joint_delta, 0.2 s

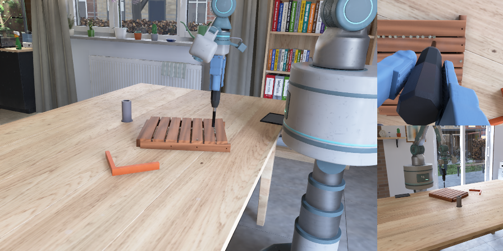R joints -24 27 134 0 18 19, 385 159 204, 3 1 -100, -9 100 1, 29. Torso joints 285. Base. Camera 65 1122 405, 37 -87 -32, -92 -40 3

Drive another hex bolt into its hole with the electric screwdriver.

R497505502477497530471 B500500500
